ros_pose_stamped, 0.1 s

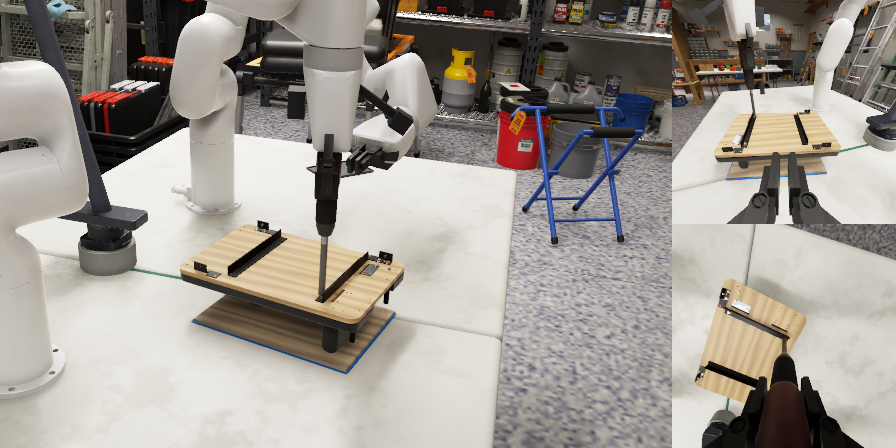R 444 -146 285, 0 1 -100, 25 -97 -1, 33. L 420 172 203, -26 -95 -18, -97 26 0, 8. Camera 670 -1010 610, -22 89 -40, 96 26 5
right_pose: {position: {x: 0.4441, y: -0.1460, z: 0.2849}, orientation: {x: -0.992, y: -0.128, z: 0.001, w: 0.004}}
right_gripper: {position: 0.0335}
left_pose: {position: {x: 0.4195, y: 0.1717, z: 0.2025}, orientation: {x: 0.468, y: -0.610, z: 0.389, w: 0.507}}
left_gripper: {position: 0.0080}

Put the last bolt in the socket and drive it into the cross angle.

right_pose: {position: {x: 0.4442, y: -0.1460, z: 0.2857}, orientation: {x: -0.992, y: -0.128, z: 0.001, w: 0.004}}
right_gripper: {position: 0.0000}
left_pose: {position: {x: 0.4197, y: 0.1717, z: 0.2026}, orientation: {x: 0.469, y: -0.610, z: 0.388, w: 0.507}}
left_gripper: {position: 0.0090}
